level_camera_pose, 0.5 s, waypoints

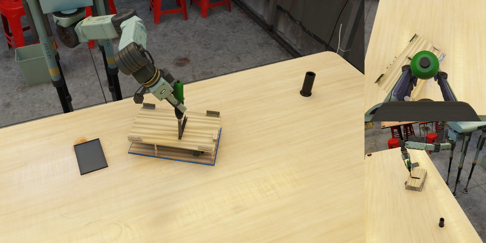R -31 726 862, 49 84 22, 41 0 -91, 30. Base. Camera 1713, -2 68 73, 100 3 0
R492681465549584522541500409030 B500500500

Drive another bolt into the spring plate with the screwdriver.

R492680466554584506511500401001
